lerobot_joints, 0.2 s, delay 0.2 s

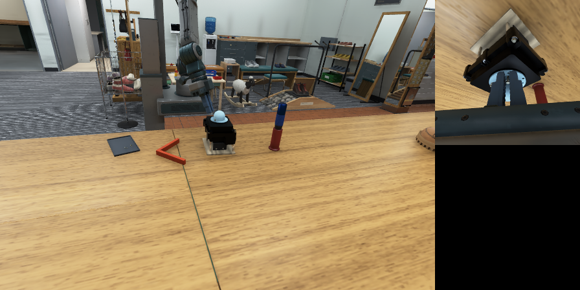R joints 103 21 5 117 35 33 -83, 58 -493 151, 30 -29 -91, 70 72 0, 6. Torso joints 453. Base. Camera -184 -1333 458, 28 84 -47, 95 -29 6
{"j1.pos": 103.2, "j2.pos": 20.6, "j3.pos": 4.8, "j4.pos": 116.8, "j5.pos": 35.1, "j6.pos": 32.9, "j7.pos": -82.9, "grip.pos": 6, "t1.pos": 453.1, "forward.pos": 0.0, "left.pos": 0.0, "turn_left.pos": 0.0}

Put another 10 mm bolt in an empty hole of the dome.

{"j1.pos": 102.3, "j2.pos": 21.0, "j3.pos": 5.0, "j4.pos": 117.1, "j5.pos": 35.2, "j6.pos": 30.9, "j7.pos": -82.8, "grip.pos": 3, "t1.pos": 453.1, "forward.pos": 0.1, "left.pos": 0.0, "turn_left.pos": 0.0}
